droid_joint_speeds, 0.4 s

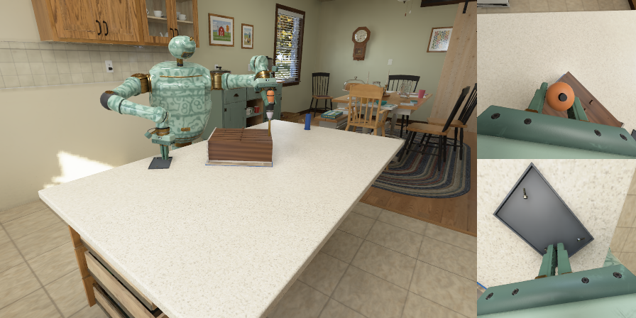R joints 92 35 -95 92 -128 94 74, 539 -172 778, 0 0 -100, -70 -72 0, 6. L joints 105 47 -72 82 99 -103 73, 683 335 1043, 53 8 -85, 16 -99 0, 35. Torso joints 227. Base. Camera 1854 -268 1240, -88 33 -35, 35 94 0

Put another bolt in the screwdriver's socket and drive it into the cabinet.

[-0.01, 0.00, 0.00, -0.01, 0.00, -0.01, 0.00, 0.92, 0.00, 0.00, 0.00, 0.00, 0.00, 0.00, 0.00, 1.00, 0.000, 0.000, 0.000, 0.000]
